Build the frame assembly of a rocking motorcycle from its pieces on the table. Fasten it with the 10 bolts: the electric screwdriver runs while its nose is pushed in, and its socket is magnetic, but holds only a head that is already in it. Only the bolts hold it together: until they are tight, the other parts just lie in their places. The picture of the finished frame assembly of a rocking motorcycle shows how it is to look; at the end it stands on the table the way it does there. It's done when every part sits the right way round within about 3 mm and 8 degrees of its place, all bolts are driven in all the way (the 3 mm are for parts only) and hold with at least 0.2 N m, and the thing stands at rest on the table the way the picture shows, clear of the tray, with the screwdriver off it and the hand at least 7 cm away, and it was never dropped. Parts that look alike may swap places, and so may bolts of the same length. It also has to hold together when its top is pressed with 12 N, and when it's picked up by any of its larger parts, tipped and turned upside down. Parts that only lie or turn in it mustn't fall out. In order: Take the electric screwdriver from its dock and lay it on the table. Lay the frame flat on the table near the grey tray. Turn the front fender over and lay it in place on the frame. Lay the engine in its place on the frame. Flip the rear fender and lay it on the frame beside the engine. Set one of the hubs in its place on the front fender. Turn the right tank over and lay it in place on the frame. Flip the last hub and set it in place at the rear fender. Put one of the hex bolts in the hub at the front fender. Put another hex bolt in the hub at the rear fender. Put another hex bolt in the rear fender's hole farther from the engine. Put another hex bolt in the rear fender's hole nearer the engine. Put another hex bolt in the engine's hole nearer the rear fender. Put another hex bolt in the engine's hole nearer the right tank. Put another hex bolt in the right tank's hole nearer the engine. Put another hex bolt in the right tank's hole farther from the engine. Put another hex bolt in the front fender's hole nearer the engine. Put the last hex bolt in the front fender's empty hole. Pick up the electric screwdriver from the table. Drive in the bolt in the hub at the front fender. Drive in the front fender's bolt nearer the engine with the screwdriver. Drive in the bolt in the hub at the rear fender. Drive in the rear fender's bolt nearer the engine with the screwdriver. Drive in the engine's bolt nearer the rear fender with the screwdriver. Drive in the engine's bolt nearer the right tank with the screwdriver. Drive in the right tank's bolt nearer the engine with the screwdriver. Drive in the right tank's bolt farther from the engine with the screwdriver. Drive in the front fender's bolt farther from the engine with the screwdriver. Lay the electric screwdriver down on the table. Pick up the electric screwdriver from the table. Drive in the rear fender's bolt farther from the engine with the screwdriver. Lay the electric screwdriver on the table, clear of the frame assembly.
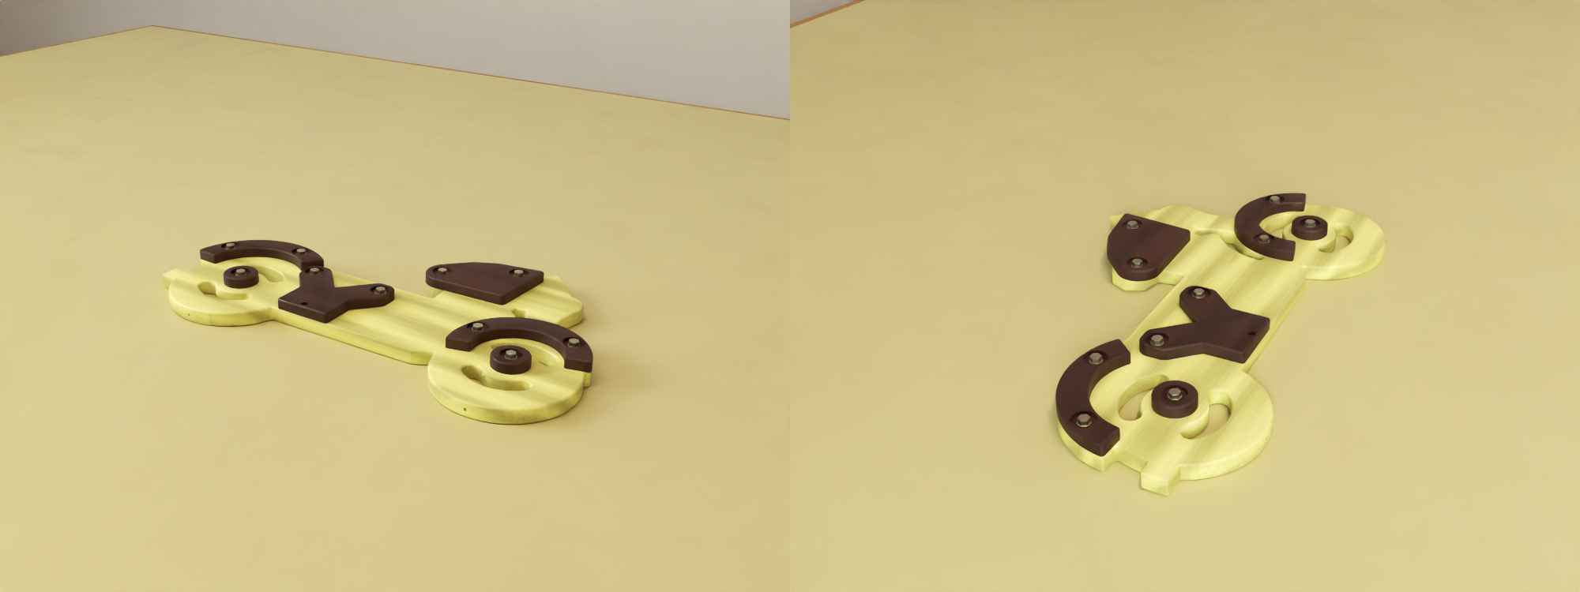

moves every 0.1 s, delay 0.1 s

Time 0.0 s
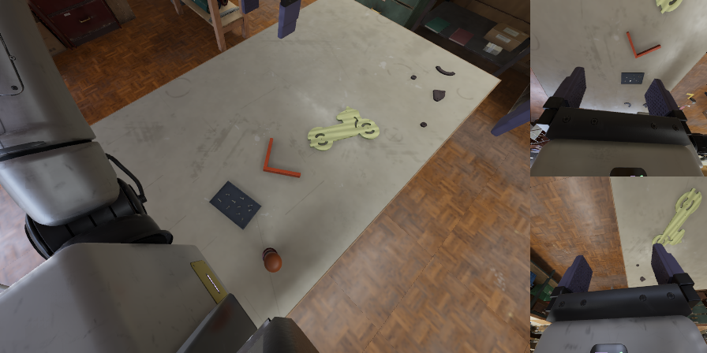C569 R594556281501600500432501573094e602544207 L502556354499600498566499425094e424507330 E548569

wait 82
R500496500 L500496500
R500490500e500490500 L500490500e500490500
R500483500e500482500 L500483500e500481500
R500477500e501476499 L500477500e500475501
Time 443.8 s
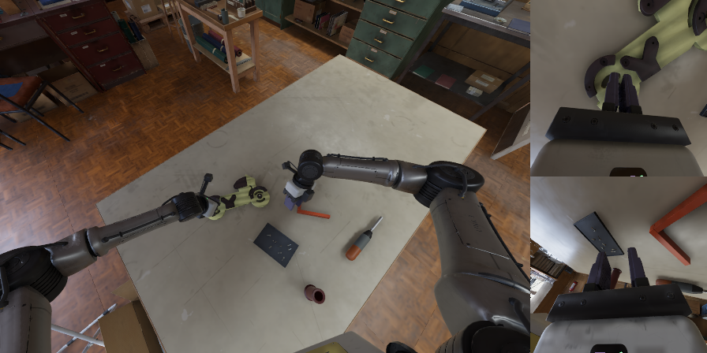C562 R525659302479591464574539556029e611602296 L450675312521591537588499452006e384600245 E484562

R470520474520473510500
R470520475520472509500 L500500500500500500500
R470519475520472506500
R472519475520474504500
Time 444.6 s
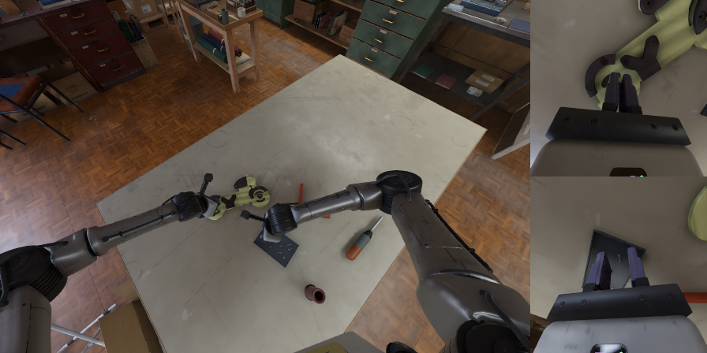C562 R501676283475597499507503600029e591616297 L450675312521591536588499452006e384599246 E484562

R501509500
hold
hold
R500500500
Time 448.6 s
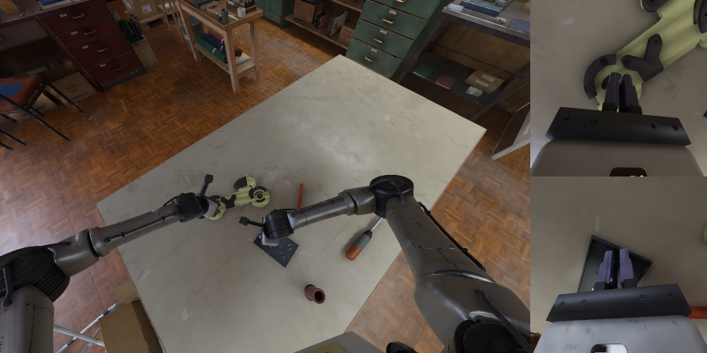C562 R500683283475597500504501600008e590619296 L450677312521591536588499452006e384600245 E484562

L500500500
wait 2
R499501500500500500492
hold
L500500500
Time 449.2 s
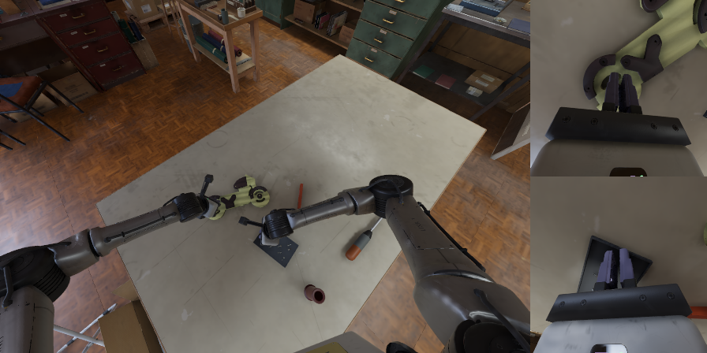C562 R500683283476597500504501600008e589619296 L450677312521591536588499452006e385600246 E484562

L500501500
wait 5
L500500499
hold
L500501499
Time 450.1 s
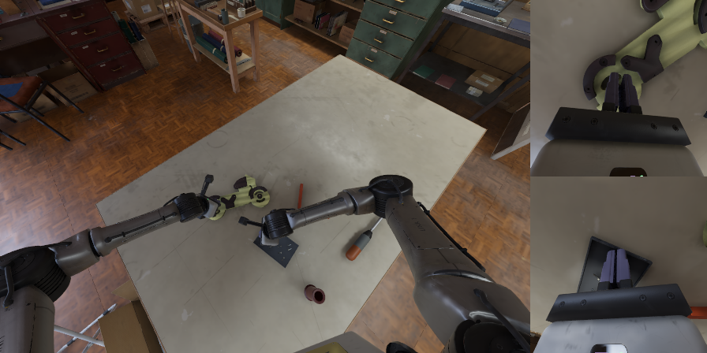C562 R500683283475597500504501600002e589619296 L450677312521591536588499452006e385601245 E484562

L500502500
hold
hold
hold
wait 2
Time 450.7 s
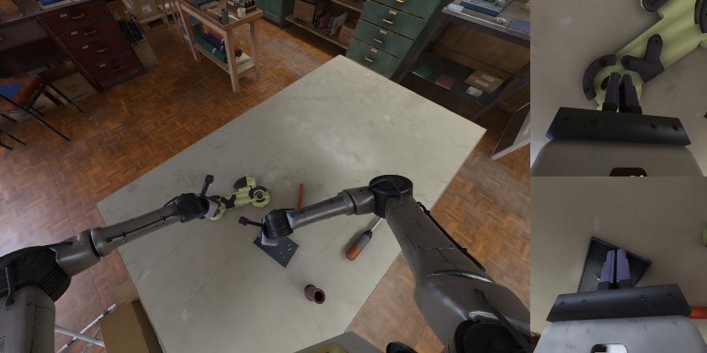C562 R500683283475597500504501600002e589619296 L450677312521591536588499452006e385601246 E484562

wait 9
L500500500500500500514
L500500500500500500507
hold
hold
hold
hold
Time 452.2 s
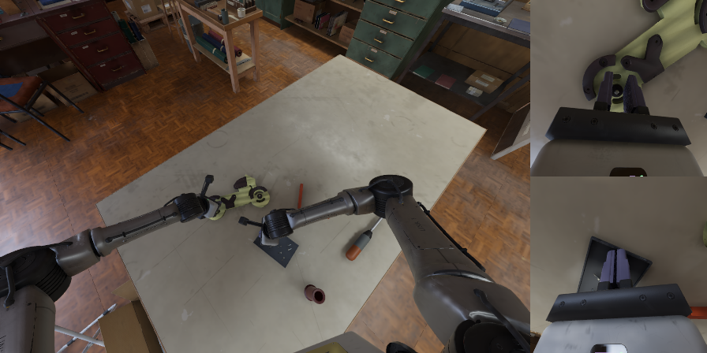C562 R500683283475597500504501600002e589619296 L450677312521591536588499452016e385601246 E484562

hold
hold
R500499500
R500495500
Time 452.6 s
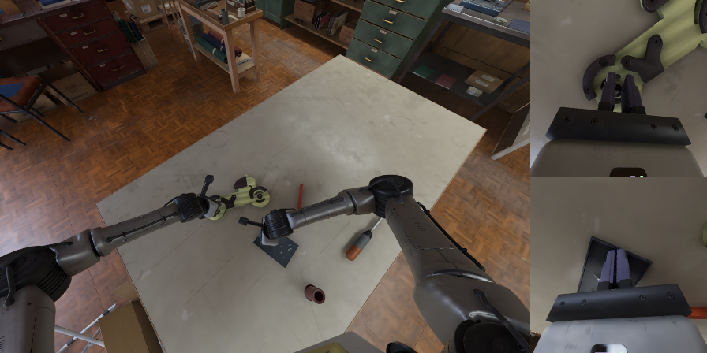C562 R500683283475597500504501600002e589619296 L450677312521591536588499452013e385601246 E484562

R500488501500502500500
R500480502497506500500
R499477505494511499500
R497480509489519498500
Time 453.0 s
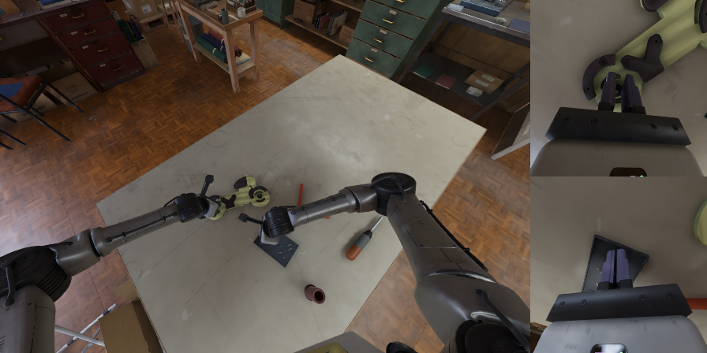C562 R500677283475597498510504599002e590617297 L450677312521591536588499452013e385601246 E484562

R495484512486526496500
R494487514485529495500
R494488514485530494500 L500499500
R495488514485530493500 L500496500
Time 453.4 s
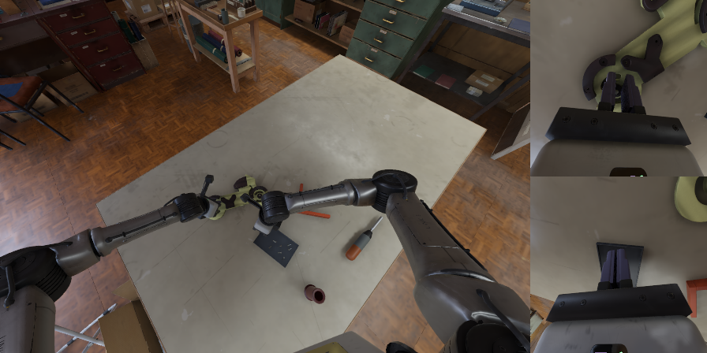C562 R498670288479597488547521586002e589615298 L450677312521591536588499452013e385601246 E484562

R495487514486530492500 L500491500
R494487514486529491500 L500484500
R493488514486529490500 L503478499502499499500e494488499
R494487514487529490500 L511475494506497498500
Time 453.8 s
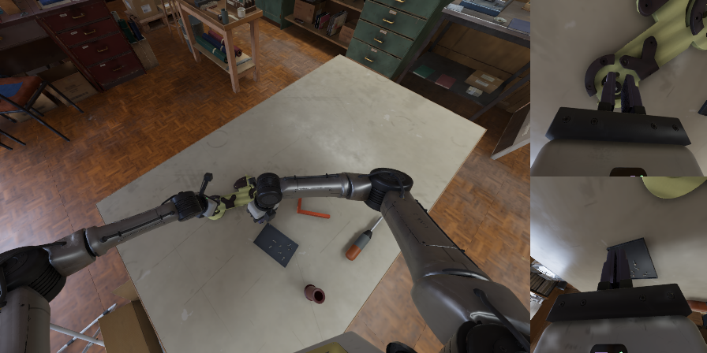C562 R497665293482595475581528551002e585615300 L450672312521591536588499452013e384599245 E484562

R495486513487529489500 L520476488510496497500
R495486513487529488500 L528478483512495496500
R494486513488528488500 L531479482514495495500
R494487513489525488500 L531479484514495495500
